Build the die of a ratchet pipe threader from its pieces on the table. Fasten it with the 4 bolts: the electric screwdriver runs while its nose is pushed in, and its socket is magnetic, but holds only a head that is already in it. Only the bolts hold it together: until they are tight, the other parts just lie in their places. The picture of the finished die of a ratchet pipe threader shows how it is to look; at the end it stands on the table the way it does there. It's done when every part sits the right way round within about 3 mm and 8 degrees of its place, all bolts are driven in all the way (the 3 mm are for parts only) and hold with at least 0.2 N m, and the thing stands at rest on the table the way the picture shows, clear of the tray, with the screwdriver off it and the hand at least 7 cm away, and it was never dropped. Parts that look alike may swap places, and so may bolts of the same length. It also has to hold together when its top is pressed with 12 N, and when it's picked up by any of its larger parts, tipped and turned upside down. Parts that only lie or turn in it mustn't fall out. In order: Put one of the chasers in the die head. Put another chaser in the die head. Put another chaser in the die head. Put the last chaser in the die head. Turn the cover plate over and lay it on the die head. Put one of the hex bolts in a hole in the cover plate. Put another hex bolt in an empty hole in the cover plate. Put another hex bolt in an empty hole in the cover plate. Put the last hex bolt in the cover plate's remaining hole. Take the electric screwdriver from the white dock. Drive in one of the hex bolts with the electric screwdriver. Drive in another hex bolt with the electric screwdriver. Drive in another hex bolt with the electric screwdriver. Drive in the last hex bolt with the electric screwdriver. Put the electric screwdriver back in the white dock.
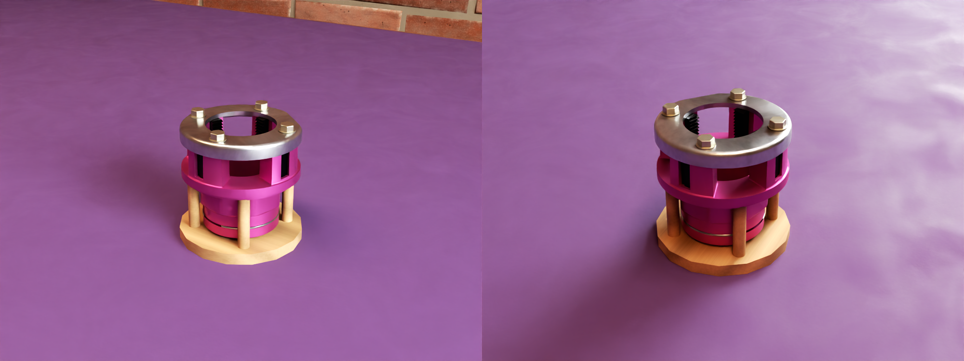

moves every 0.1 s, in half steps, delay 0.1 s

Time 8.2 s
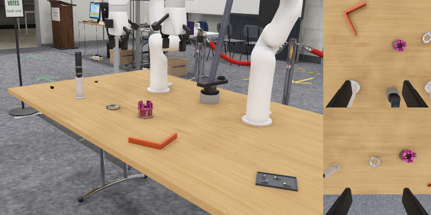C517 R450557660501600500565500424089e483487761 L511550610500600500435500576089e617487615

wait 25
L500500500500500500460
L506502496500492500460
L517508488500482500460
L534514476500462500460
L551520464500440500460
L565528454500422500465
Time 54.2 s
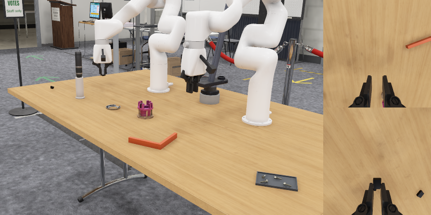C517 R417605755502600495403500477013e507494781 L530586598499600501424500435020e615493653

R542478400494476499500e517522533
R542478400495474497500
R538478403495476497500
R539480401495476497500
R539480406495476497500
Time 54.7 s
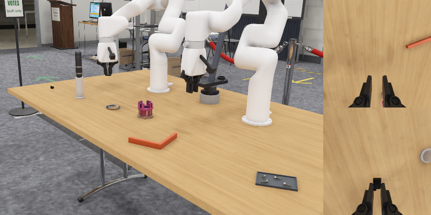C517 R428599729505600492410500456013e509498788 L530586598500600501424500435020e615493653

R538478403495476497500
R537474400495476496500
R539476401495476496500
R539476401495476497500e444486482
R539476401495476497500
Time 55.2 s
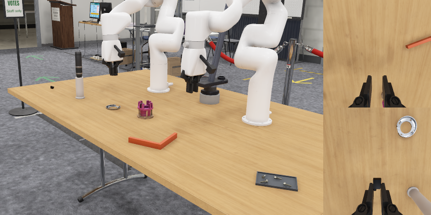C517 R440593703509599490423501436013e499497787 L530586598500600501424500435020e615493653

R537474400495476496500
R535480404495476496500
R536482402495476496500
R538480403493476492500
R538476403490474488500 L497498501499502502500
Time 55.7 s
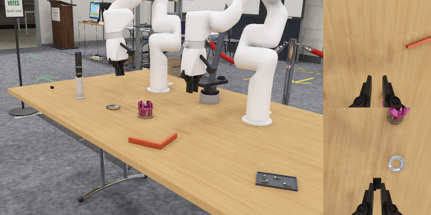C517 R450588676515598490439501420013e486491774 L530586598499600500424500435020e615493653

R539478401485472480500 L487492505497508505500
R541480402484472472500 L472484511495514511500
R540478404483472465500 L448474519490526520500
R540476404484472464500 L430464526489536528500
R538474403484472464500 L419452530489542532500
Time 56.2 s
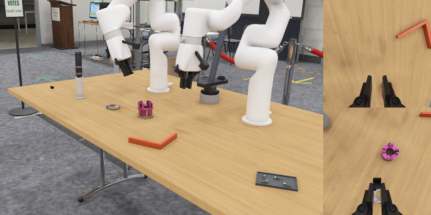C517 R462582651541590486463502407013e483486750 L521582601488599496416488447020e618494654

R537470400485470462500 L413446533491546538500
R540472399488470461500 L412446535494546539500e512490470
R539480406491470458500 L415450534499544539500
R534484416495474460500 L421454531500540536500
R526484428497478465500 L430462526502534532500
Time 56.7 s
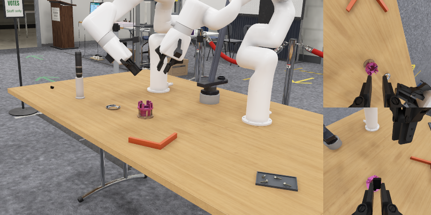C517 R473575625572569494490501400013e495496709 L498568610454589502412455486020e622492646

R519488451496484476500e469554440 L449472518502524523500
R510494469499492484500 L469486509505516513500
R503496486 L486492506
R497498496499500497500 L497498501501502503500
L499500502499500502500
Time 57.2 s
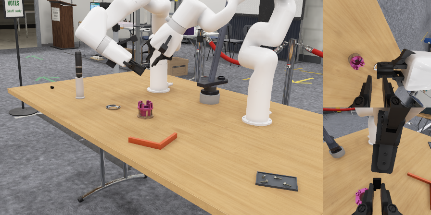C517 R478572615582557501501501400013e488508694 L488562613443581512418443499020e618488637

hold
hold
hold
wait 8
L497502501500500500497
L494508504
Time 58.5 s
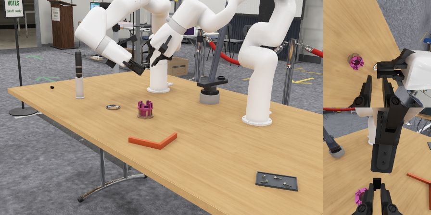C517 R477572615582557500501500400013e488508694 L488562613443581512418443499020e619488637

L488514506500500500494
L487516505
L487516505498500499500
L492512503
L495504502
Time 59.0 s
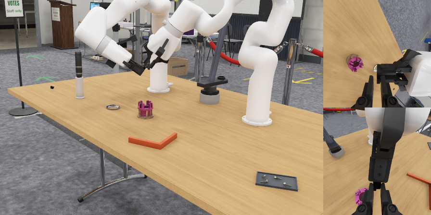C517 R478572615582557501501500400013e488508694 L485566615443582512418443499014e615487635

hold
hold
hold
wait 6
L498500499
hold
